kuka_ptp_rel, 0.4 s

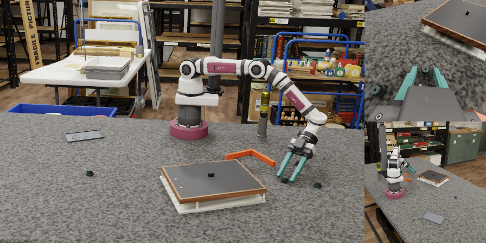R joints -60 77 53 -77 86 103, 410 342 18, 59 -49 -64, -64 -76 -1, 38. Camera 1596 27 608, -94 -3 -33, -5 100 4

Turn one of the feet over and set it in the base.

PTP_REL {A1 0.17, A2 0.55, A3 -0.62, A4 -0.02, A5 -0.04, A6 -0.13}
